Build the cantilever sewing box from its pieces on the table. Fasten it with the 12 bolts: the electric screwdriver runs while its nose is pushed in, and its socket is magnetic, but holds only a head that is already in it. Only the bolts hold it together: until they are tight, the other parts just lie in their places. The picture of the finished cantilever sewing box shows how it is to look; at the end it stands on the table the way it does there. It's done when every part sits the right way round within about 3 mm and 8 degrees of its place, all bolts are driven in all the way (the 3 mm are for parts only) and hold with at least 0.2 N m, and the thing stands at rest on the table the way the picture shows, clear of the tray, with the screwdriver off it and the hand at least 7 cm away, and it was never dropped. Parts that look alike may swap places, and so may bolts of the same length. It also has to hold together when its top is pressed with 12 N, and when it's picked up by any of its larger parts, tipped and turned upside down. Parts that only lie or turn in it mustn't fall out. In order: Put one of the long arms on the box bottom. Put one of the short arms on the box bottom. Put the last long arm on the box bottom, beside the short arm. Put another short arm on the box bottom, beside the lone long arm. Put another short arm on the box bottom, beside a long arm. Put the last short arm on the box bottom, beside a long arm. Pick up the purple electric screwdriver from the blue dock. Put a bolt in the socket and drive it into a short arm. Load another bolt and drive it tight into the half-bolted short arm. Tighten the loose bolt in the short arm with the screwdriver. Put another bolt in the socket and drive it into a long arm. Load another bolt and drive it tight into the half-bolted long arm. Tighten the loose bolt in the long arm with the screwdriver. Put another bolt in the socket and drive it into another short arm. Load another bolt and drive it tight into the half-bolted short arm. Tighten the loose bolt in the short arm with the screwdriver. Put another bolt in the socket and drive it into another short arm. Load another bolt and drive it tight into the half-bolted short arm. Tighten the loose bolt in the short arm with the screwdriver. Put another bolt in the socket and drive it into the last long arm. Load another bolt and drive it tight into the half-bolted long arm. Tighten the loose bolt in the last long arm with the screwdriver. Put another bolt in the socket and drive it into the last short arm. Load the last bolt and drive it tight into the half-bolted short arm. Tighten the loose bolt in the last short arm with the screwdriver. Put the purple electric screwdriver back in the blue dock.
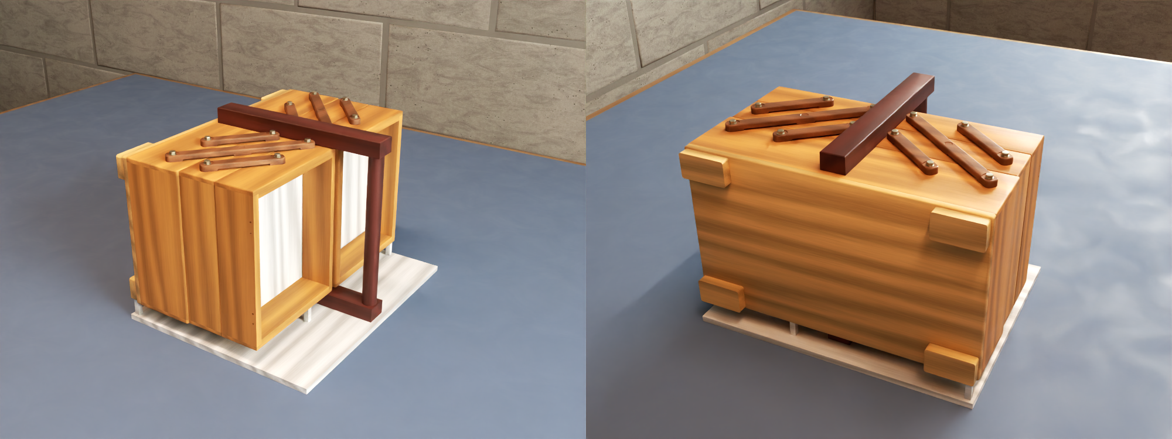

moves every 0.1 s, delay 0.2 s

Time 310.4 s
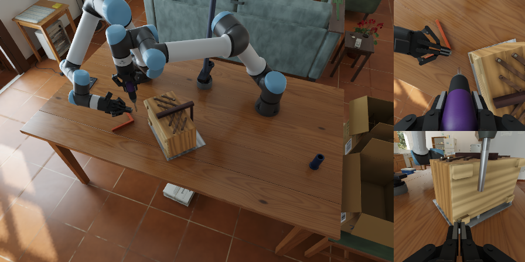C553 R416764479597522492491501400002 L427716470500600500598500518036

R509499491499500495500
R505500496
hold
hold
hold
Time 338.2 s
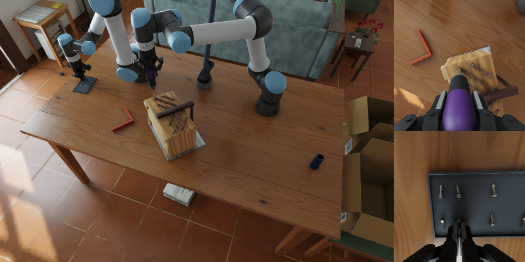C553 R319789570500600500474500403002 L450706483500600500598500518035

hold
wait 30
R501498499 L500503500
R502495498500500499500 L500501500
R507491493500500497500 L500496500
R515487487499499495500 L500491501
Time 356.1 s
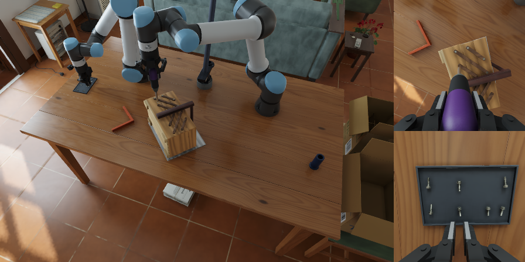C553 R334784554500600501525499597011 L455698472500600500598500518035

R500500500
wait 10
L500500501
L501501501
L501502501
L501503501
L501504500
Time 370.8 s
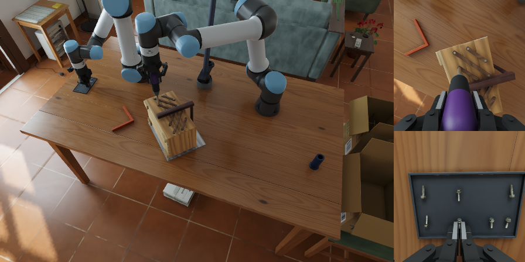C553 R331789555500600500525500597002 L456704472500600500598500518035

R511488487505505500500 L500485500
R517486481507508501500 L498480491
R522488477510511501500 L495478479
R525491475512512501500 L491478468
R526492473512512501500 L487480461
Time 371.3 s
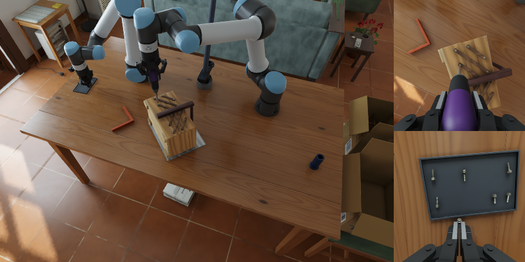C553 R338784548499600510535492593002 L455698469500600500598500518036

R526493472512513500500 L485483454
R525494472512513500500 L485487453
R526494472512513500500 L486497455
R526495472512513500500 L488510461
R525496472512514500500 L491525470
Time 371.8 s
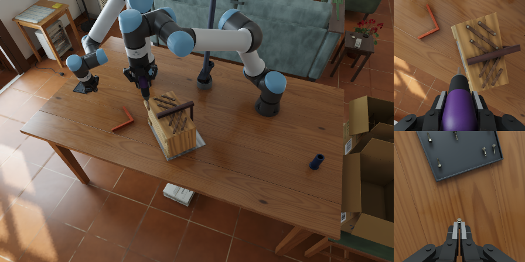C553 R352779533501595533556473578002 L448689447500600500598500518036

R524497473512514500500 L495536482
R524497474512513500500 L497539492
R524497473512513500500 L500536497
R525497473512514499500 L500529500
R526496472512514499500 L500521501
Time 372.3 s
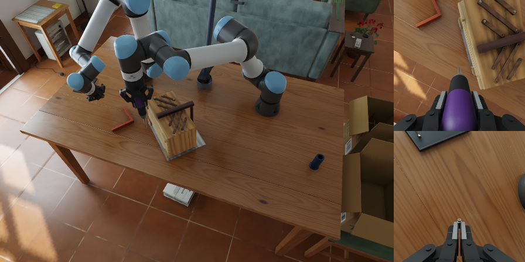C553 R366777518509585552574459554002 L445706435501600501598499518035

R526497472512514500500 L500514501
R525498471513514500500 L500508500
R525498471513514500500 L500503500
R525497470512514500500
R525496470512514499500
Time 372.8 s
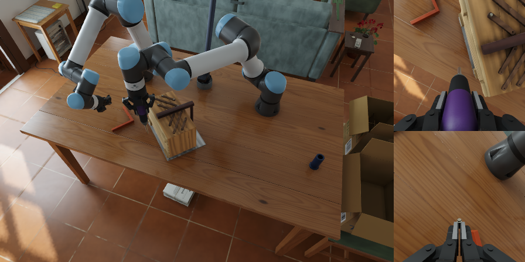C553 R380775502522571567585452523002 L444715435500600500598500518035

R527495472513514499500
R528495472513514500500
R527494471512514500500
R527494470513515500500
R527495468513515500500
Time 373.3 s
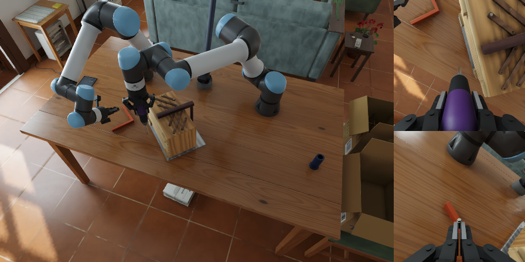C553 R395772487538556574587452491002 L445716435500600500598500518035

R526497470512514499500
R527497471513514499500
R527497471513515500500
R527496471513515500500
R526496470512515500500
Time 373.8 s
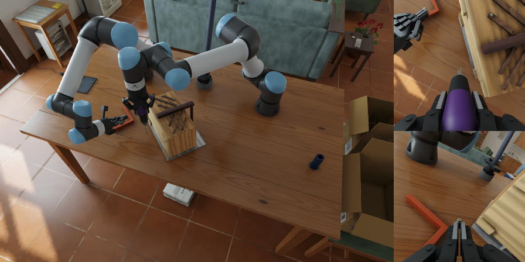C553 R410769471556539573582460459002 L445716435500600500598500518035

R526496470512515500500
R526495470513515500500
R526496470513515500500
R526496470513515500500
R525496471512514500500
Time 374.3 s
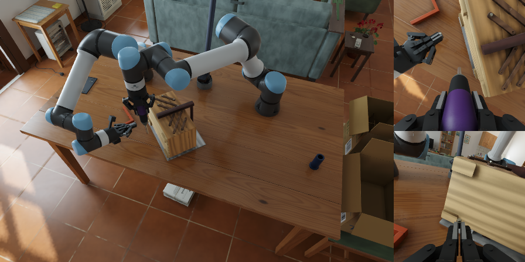C553 R425766455573524564569475432002 L445716435500600500598500518035

R524497472511514500500
R523498473511514500500
R520499477510512500500
R516499481508510500500
R510499485505508500500
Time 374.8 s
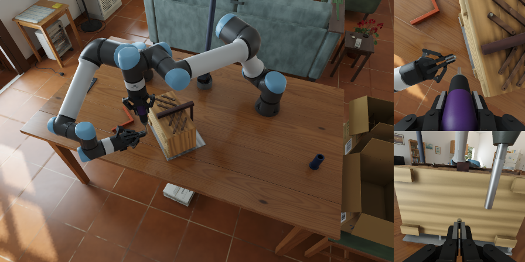C553 R438764440586513550551494414002 L445716435500600500598500518035

R505499490503505500500
R501499495
hold
R499500500500501500500
hold
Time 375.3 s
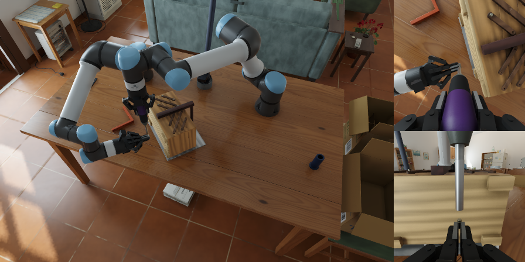C553 R443763434590510543543501410002 L445716435500600500598500518035

hold
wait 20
L500500500
L501505501
L501510501
L500509501
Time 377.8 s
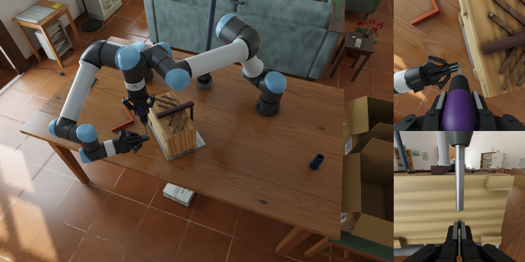C553 R443763434590510542542501409002 L445716435500600500598500518035

L500506501
L500503500
L500503500
L500504500
hold
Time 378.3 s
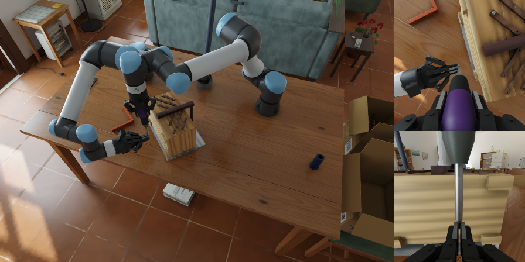C553 R442763434590510542542501409002 L445720435500600500598500518035

L500503500
L500504500
hold
hold
L500503500
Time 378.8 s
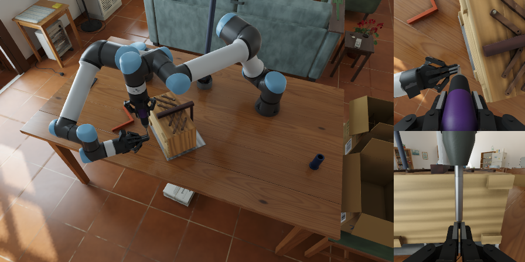C553 R442764434590511542542501409002 L445721435500600500598500518035

L500504500
hold
hold
L500500500
L500499500
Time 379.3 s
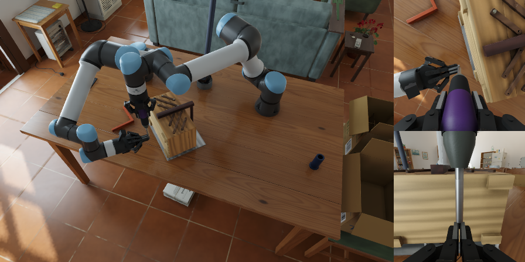C553 R442764434590511542542501409001 L445721435500600500598500518035

L500499500
L500499500
hold
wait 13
R500500500500500499514
R500500500500500499505
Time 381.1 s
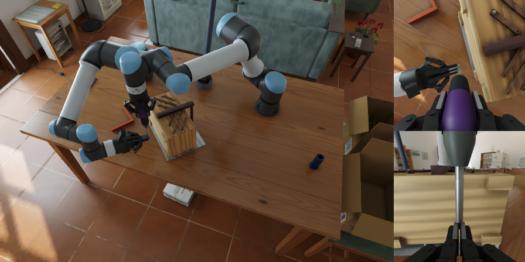C553 R442763434590510542542501409001 L445721435500600500598500518035

hold
hold
R499500500 L500498500
R496500500 L500496500
R491500501499499500500 L500492501
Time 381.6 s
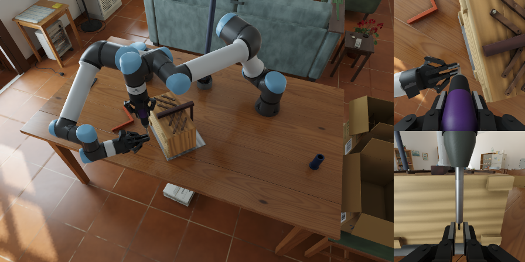C553 R442763434590510542542500409011 L445721435500600500598500518035

R482499504497497500500 L500486500
R475499509494494500500 L500479500
R470500515491490499500 L501470500
R469501521489488499500 L502463503
R468502527488487499500 L507460507
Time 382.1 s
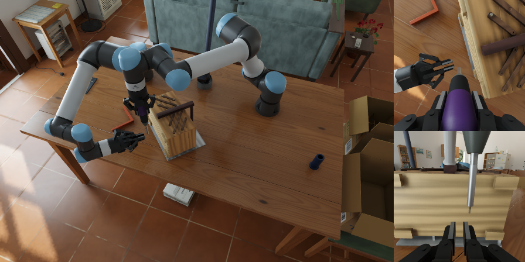C553 R435763436588512546547496412011 L445715435500600500598500518035

R469501529488486499500 L514462514
R470501529487485499500 L521467524
R471502529487485499500 L526473532
R471504530487485499500 L530478536
R472504531487485499500 L532482537
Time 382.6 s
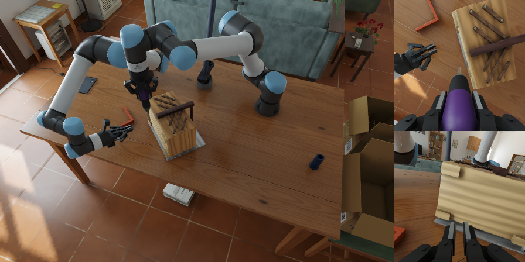C553 R418764451576521562565476428011 L451696442500600500598500518035

R474504531487485499500 L530489537
R475505532486485500500 L527497534
R473505532486486500500 L521506526
R471504531487486499500 L515512516
R471503531487485499500 L508515507
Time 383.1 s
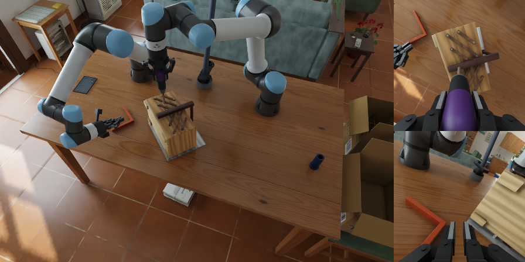C553 R403766468559536572580459455011 L467689461500600500598500518035

R472501532486485500500 L503514502
R472501532486485500500 L500510499
R471502533487485500500 L500506499
R471503532487486500500
R471503531487486500500
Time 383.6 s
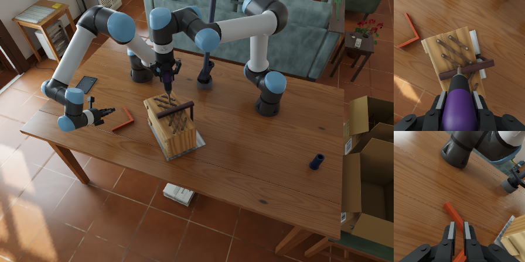C553 R387768485541553574586450488011 L471697465500600500598500518035

R471502532486485500500
R472502532486485499500
R473502531487485499500
R473502531487485500500
R474502530487486500500
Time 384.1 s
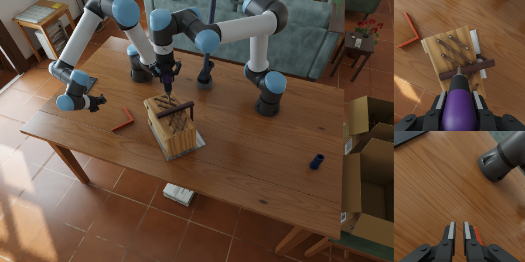C553 R371769503525570567583449522011 L471697465500600500598500518035

R474502530486486500500
R473502530486485500500
R473502529487485500500
R472502530487486500500
R472502531487486500500
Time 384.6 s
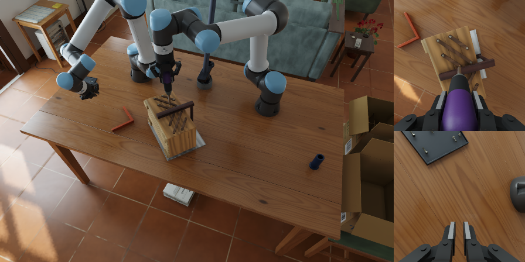C553 R357771519511584553572457555011 L471697465500600500598500518035

R473502531487486500500
R473503530487486499500
R473504530487486499500
R474505530488486500500
R475506529488486500500
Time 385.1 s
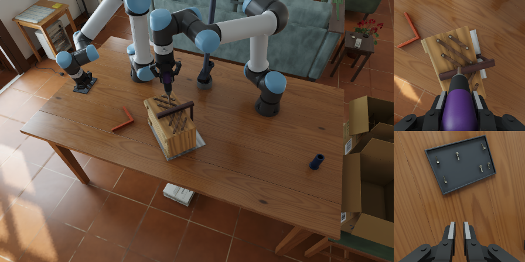C553 R341772536503595532553472580011 L471697465500600500598500518035

R476508528488487500500
R478511527488488500500
R482514523490489500500
R488517515493492500500
R493517509496495500500
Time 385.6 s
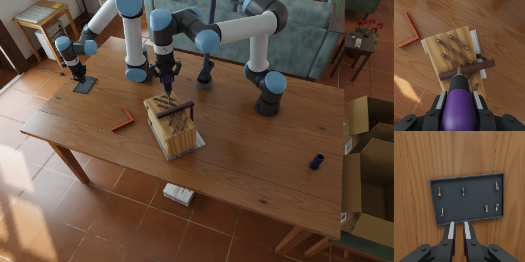C553 R328776552499600509531492595011 L471697465500600500598500518035

R496513504498497500500
R498508502
hold
R500501500
hold
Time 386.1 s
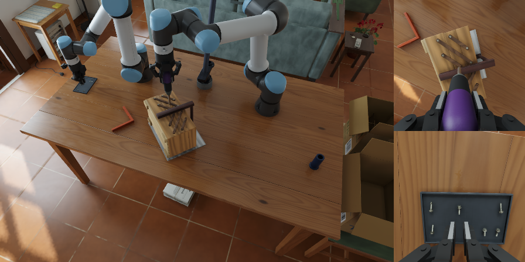C553 R324784557500600501522499598011 L471697465500600500598500518035

hold
hold
hold
hold
hold
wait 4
